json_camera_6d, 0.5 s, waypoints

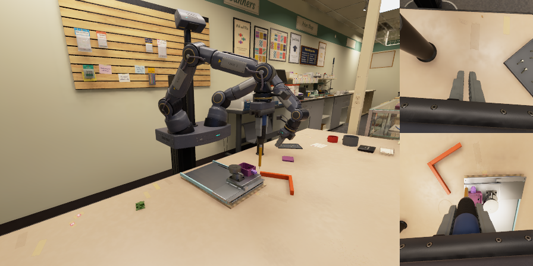R 245 -4 712, 4 97 24, -73 19 -66, 32. L 478 71 1097, -27 76 59, 82 -14 56, 8. Base. Camera 1163, -4 -97 -24
{"right": {"position": [0.245, -0.004, 0.712], "rotation": [0.684, 0.151, -0.713, -0.728, 0.189, -0.659], "gripper": 0.032}, "left": {"position": [0.478, 0.071, 1.097], "rotation": [-0.503, -0.640, 0.581, 0.819, -0.140, 0.556], "gripper": 0.008}, "base": [0.000, 0.000, 0.000]}

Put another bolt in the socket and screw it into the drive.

{"right": {"position": [0.246, 0.000, 0.714], "rotation": [0.684, 0.148, -0.715, -0.729, 0.187, -0.658], "gripper": 0.022}, "left": {"position": [0.524, 0.061, 1.159], "rotation": [-0.079, -0.407, 0.910, 0.997, -0.029, 0.073], "gripper": 0.009}, "base": [0.000, 0.000, 0.000]}
